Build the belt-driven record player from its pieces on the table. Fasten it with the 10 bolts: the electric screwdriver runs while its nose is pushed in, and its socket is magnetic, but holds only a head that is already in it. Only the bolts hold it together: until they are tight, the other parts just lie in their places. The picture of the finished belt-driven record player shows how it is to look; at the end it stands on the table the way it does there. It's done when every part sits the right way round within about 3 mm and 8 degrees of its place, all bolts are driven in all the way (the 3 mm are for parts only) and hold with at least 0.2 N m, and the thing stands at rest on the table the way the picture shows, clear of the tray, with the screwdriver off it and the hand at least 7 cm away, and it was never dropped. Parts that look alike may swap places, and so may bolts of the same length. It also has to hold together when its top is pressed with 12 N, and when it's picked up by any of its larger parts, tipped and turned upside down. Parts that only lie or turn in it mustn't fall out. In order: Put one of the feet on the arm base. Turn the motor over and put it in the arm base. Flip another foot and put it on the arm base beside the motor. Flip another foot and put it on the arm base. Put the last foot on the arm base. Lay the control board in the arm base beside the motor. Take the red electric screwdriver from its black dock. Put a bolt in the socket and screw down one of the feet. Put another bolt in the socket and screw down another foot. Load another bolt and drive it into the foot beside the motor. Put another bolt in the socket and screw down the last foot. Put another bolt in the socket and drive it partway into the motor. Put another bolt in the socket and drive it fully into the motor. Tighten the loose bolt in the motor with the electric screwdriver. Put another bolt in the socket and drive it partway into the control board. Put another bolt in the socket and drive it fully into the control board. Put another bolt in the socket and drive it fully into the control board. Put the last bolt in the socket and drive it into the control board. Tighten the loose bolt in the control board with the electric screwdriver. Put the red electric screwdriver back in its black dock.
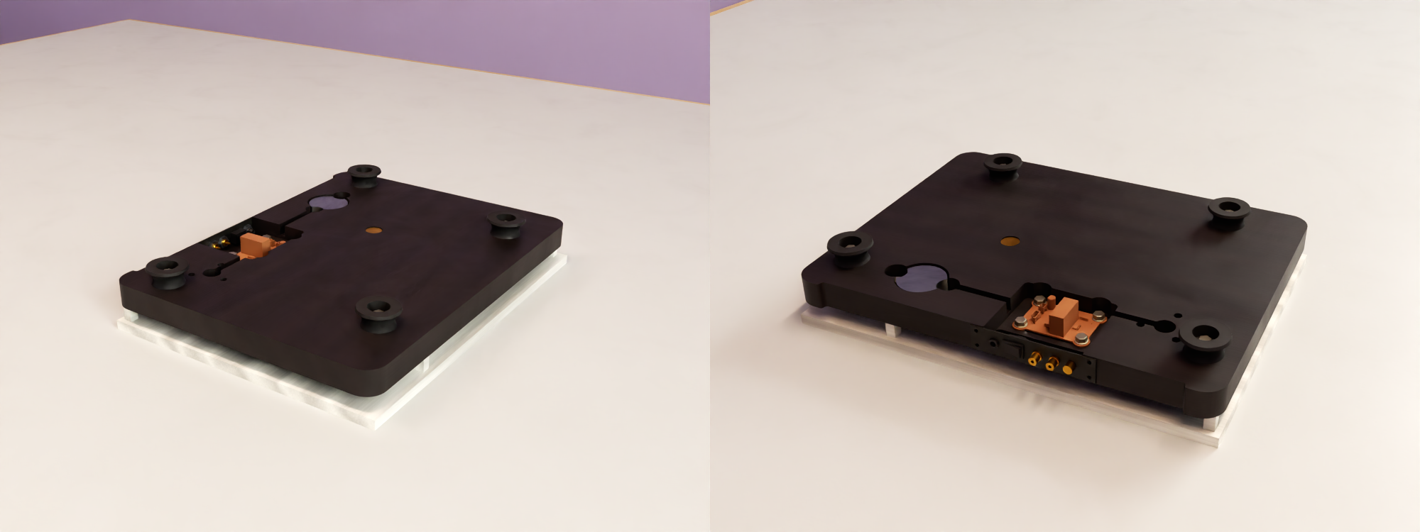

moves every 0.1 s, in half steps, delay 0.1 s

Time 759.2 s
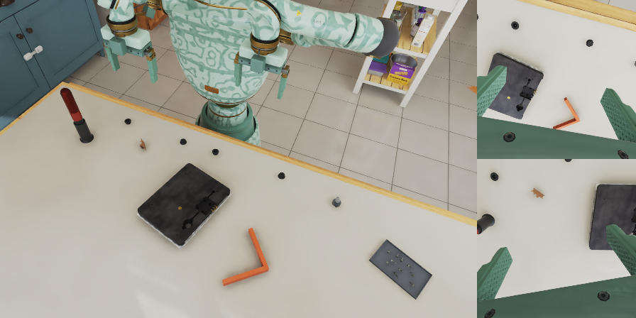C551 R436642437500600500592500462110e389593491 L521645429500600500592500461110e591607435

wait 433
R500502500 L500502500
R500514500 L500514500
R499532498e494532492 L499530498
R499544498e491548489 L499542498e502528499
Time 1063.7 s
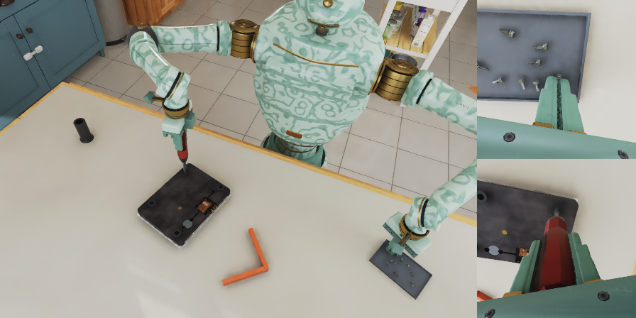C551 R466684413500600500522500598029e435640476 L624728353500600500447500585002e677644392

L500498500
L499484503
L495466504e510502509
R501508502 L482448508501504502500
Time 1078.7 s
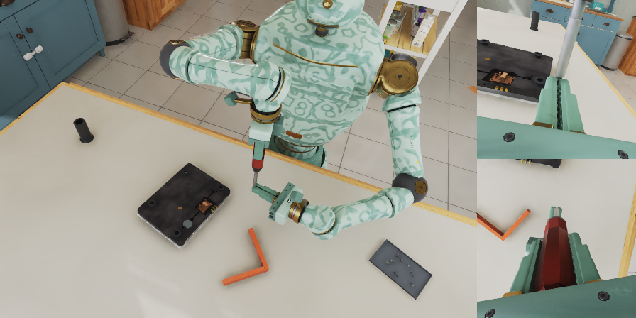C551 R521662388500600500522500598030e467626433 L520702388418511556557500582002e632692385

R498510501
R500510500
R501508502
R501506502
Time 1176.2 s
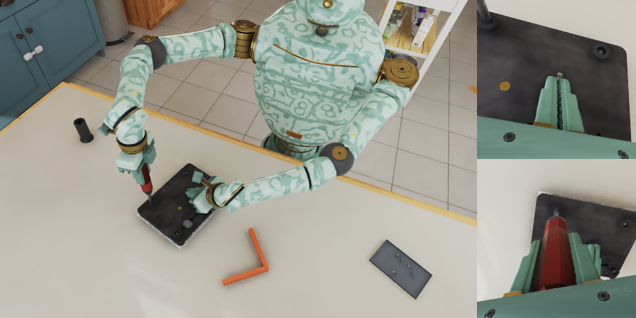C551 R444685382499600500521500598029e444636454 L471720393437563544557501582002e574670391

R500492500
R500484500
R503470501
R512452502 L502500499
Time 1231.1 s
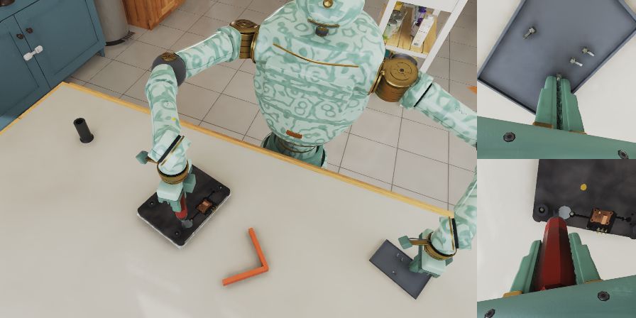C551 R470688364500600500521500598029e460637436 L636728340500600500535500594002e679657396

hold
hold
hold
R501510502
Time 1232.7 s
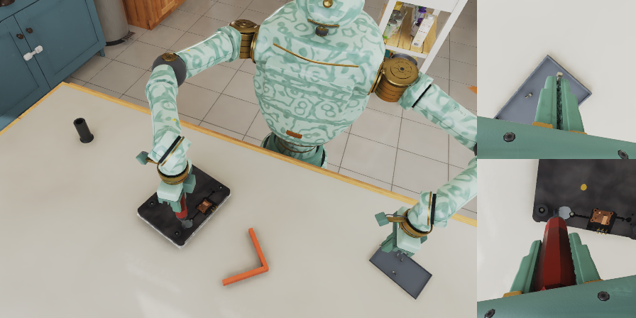C551 R470688364500600500521500598029e460637436 L603713350483599502530503595002e672658389

L393496535503496518500
L393498534503496518500
L392500532504496520500
L391500530506496519500
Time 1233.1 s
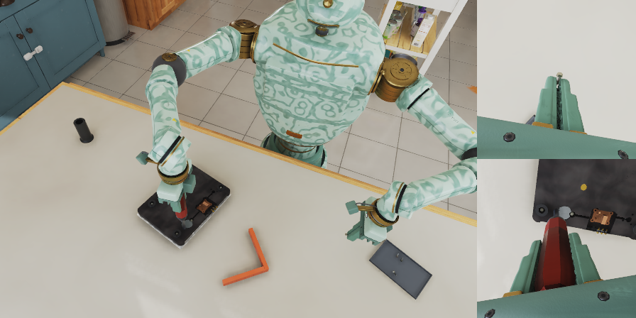C551 R470688364500600500521500598029e460637436 L580713358470595504527504596002e663664384

L393496529503494518500
L395496528503494518500
L396500530504496520500
L393502529504496520500
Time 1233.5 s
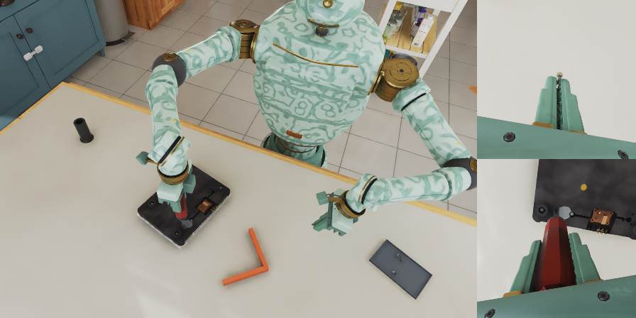C551 R470688364500600500521500598029e460637436 L560712364460591506523504597002e650670379

L393502529503496518500
L393500529503496518500
L394500531505496517500
L392498532505496517500
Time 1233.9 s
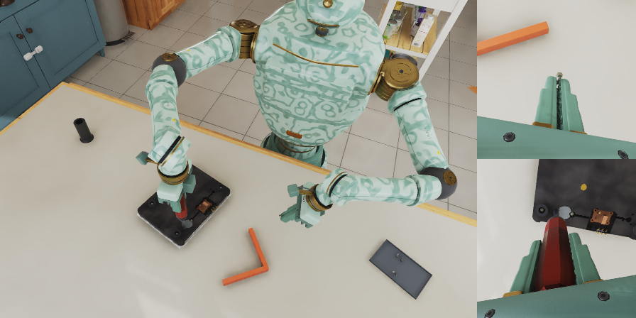C551 R470688364500600500521500598029e460637436 L537712370448585508520504598002e634677377

L393496529503496518500
L396496530504496520500
L397496529504496520500
R501510502 L396496530505496517500
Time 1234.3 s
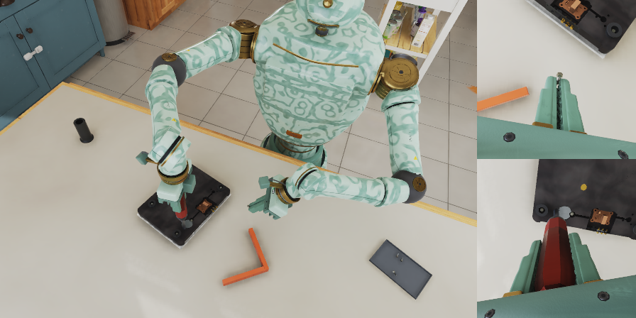C551 R470688364500600500521500598029e460637436 L511711378435576510517502599002e617683379

L393498529505496517500
L393504529503496518500
L397510529502496516500
L406518528503496512500
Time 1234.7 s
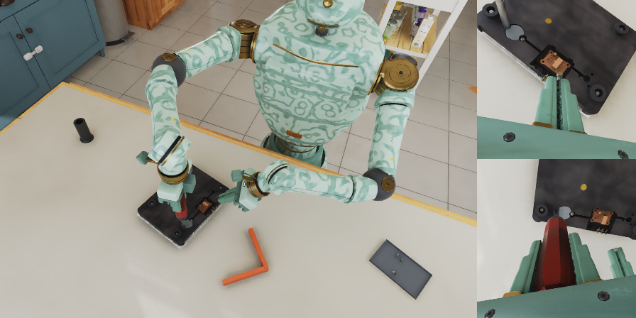C551 R470688364500600500521500598029e460637436 L488712385427567511514500599002e599688385

L425532522
L450540514499498503500
L474536506
L493526503
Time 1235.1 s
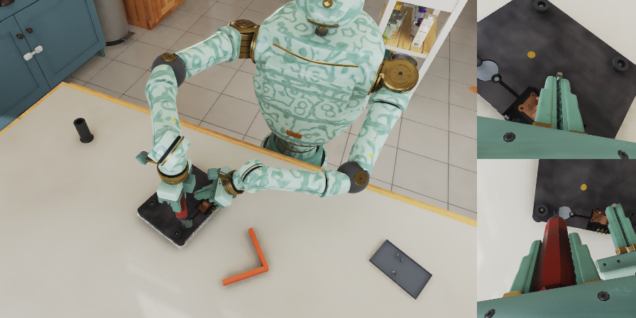C551 R470688364500600500521500598029e460637436 L476719389425565511513499599002e589690392

L502514499
L502506499500500500500
hold
hold
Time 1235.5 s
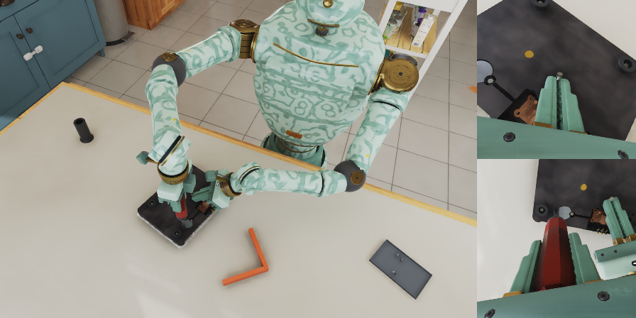C551 R470688364500600500521500598029e460637436 L476720389424564510513500599002e589691392

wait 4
R501508502
R499504503
R498498501
R500492500
R501482502
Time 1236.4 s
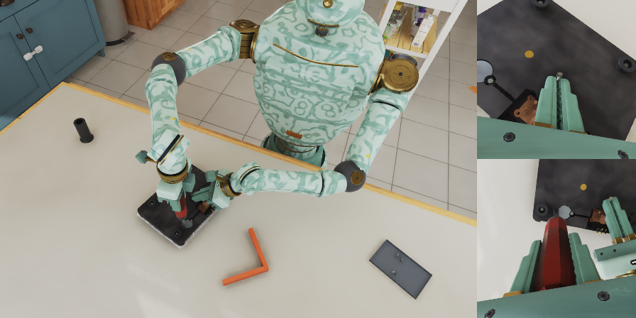C551 R470687364500600500521500598029e460636436 L476720389424564510513499599002e589691392

R501470502
R505462507
R509468511
R514478518
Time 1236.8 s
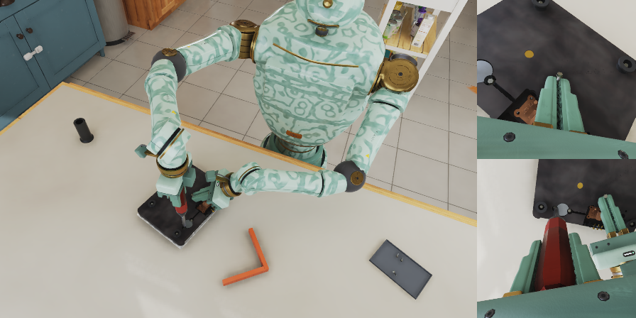C551 R471680366500600500521500598029e460633437 L476720389424564511513499599002e589691392

R520494528
R520510528
R515522520
R509526511
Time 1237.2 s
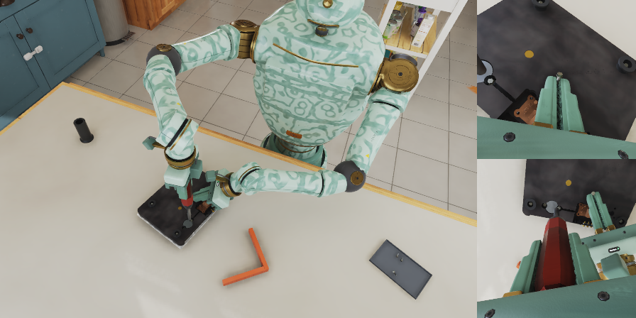C551 R475684371500600500521500598029e456634440 L476720389424564510513499599002e589691392

R504518505
R501510502
R500506500
R500508500
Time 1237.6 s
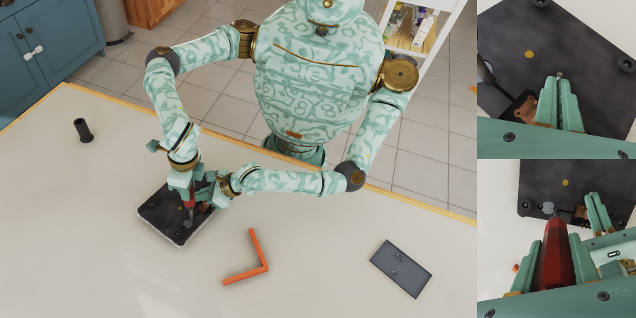C551 R475685371500600500521500598029e455635440 L476720389424564510513500599002e589691392

hold
hold
hold
hold
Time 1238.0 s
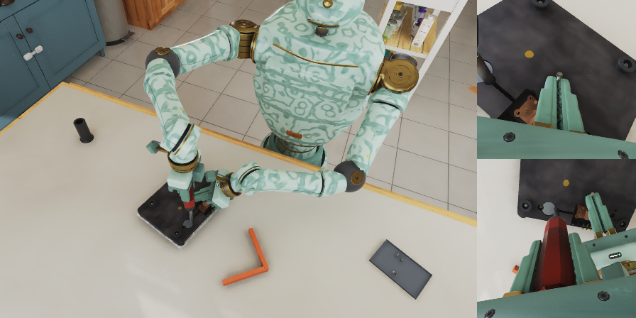C551 R475686371500600500521500598029e455636440 L476720389424564510513499599002e589691392

hold
hold
hold
R500502500
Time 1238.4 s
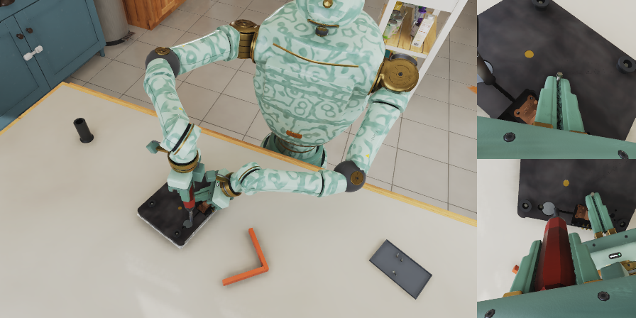C551 R475686371500600500521500598029e455636440 L476720389424564510513499599002e589691392

R500504500
R500506500
R503506501
R503506501
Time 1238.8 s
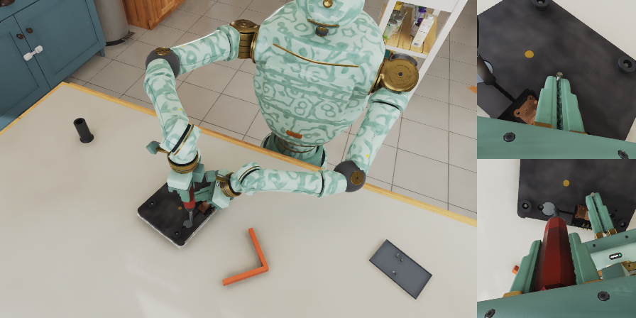C551 R475686371499600500521500598029e455636440 L476720389424564510513500599002e589691392

R501506502
R501506502
hold
R500506500
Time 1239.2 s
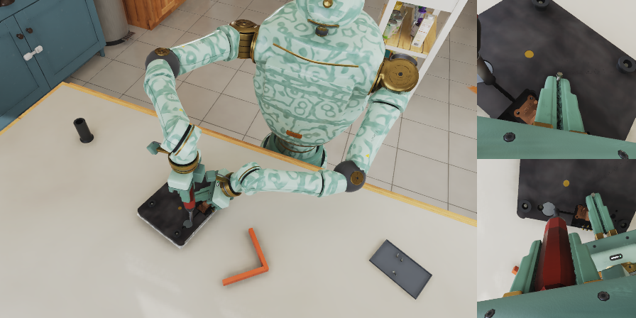C551 R475687371499600499521501598029e455636440 L476720389424564510513500599002e589691392

hold
R500506500
R500506500
R500508500
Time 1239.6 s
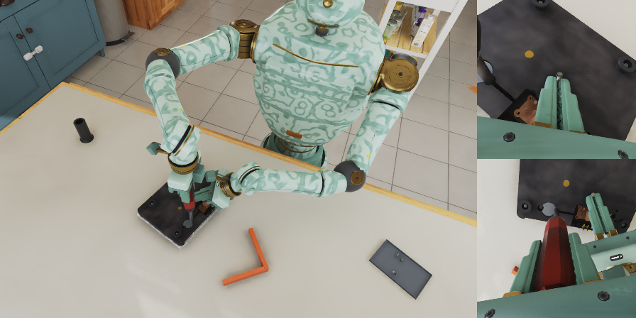C551 R475687371500600500521500598029e455637440 L476720389424564510513500599002e589691392

R502508499
R503506501
hold
R501508502
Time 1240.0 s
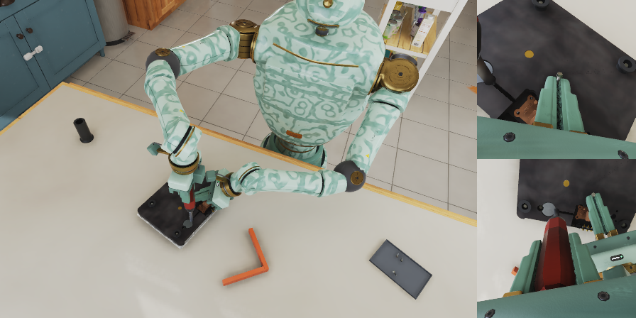C551 R475687371499600500521500598029e455637440 L476720389424564510513500599002e589691392

hold
hold
hold
hold
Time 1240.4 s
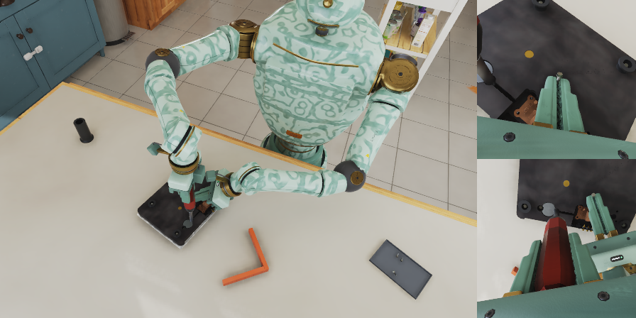C551 R475688371499600500521501598029e455637440 L476720389424564510513500599002e589691392

R500508500
hold
hold
hold
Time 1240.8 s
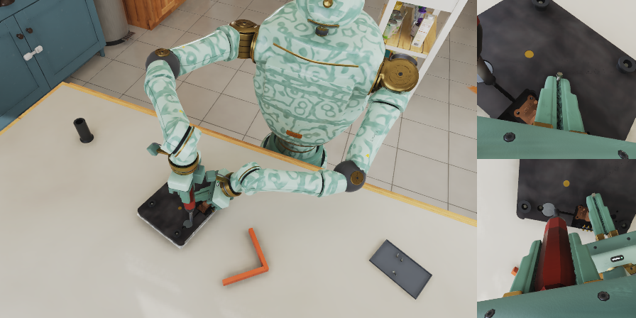C551 R475688371499600500521500598029e455637440 L476720389424564510513500599002e589691392

hold
hold
hold
hold
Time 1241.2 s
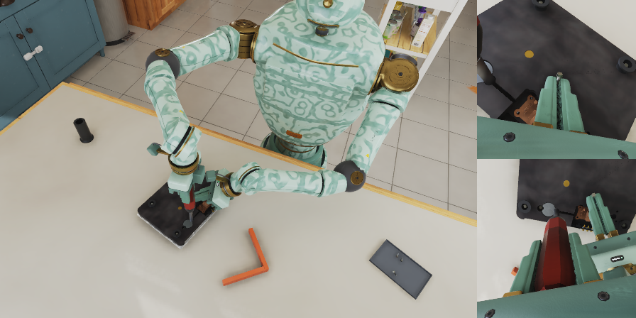C551 R475688371499600500521500598029e455637440 L476720389424564510513500599002e589691392

R501508502
hold
hold
hold
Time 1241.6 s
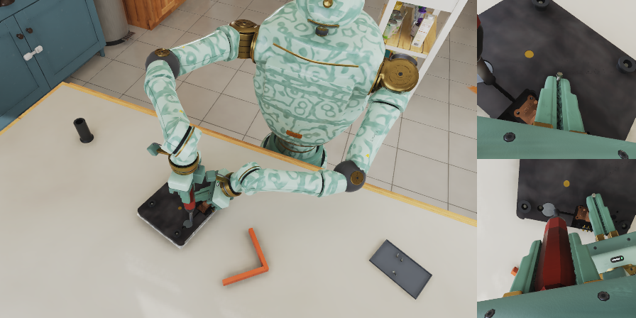C551 R475688371499600500521501598029e455637440 L476720389424564510513500599002e589691392

R500508500
hold
hold
hold
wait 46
